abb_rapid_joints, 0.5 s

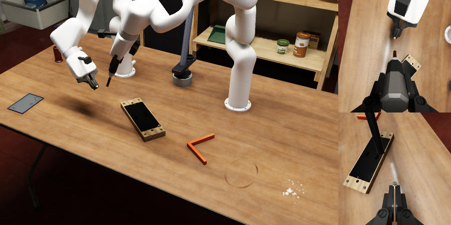R joints -30 -9 25 144 64 60 -119, 450 -212 170, 13 73 -67, 96 -27 -11, 2. L joints 46 5 -11 101 29 64 -55, 462 -61 331, -6 -46 -88, -98 -14 14, 30. Camera 1548 772 1049, -71 -39 -58, -48 88 0
T_ROB_R: MoveAbsJ [-29.7,-8.5,24.8,144.3,63.9,60.4,-119.0], vmax, fine, tool0;
T_ROB_R: g_MoveTo 1.8;
T_ROB_L: MoveAbsJ [45.9,4.7,-11.0,101.0,28.6,63.7,-55.2], vmax, fine, tool0;
T_ROB_L: g_MoveTo 29.9;

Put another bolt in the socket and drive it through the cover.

T_ROB_R: MoveAbsJ [-26.4,-8.7,27.2,145.6,69.6,58.1,-127.6], vmax, fine, tool0;
T_ROB_R: g_MoveTo 0.1;
T_ROB_L: MoveAbsJ [45.9,4.6,-11.1,101.0,28.7,63.7,-55.3], vmax, fine, tool0;
T_ROB_L: g_MoveTo 0.0;
